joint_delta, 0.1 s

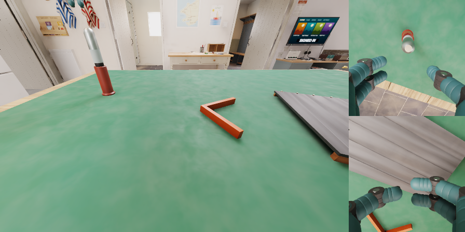R joints 85 110 -57 119 106 -84 -153, 403 -406 162, 0 0 -100, -99 -11 0, 10, tips 0 -14 130, 12 13 131, -12 13 131. L joints 120 59 -66 59 -86 109 -131, 623 271 278, 0 0 -100, -94 -34 0, 56, tips 0 37 146, 12 -36 147, -12 -36 147. Torso joints 391. Base. Camera 186 -2 176, 84 -1 -54, -1 -100 0

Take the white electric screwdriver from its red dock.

R501499501502500499503501t500499500i500499500m500500500 L499502501501501499499499t500501499i500500500m500500500 B504487500
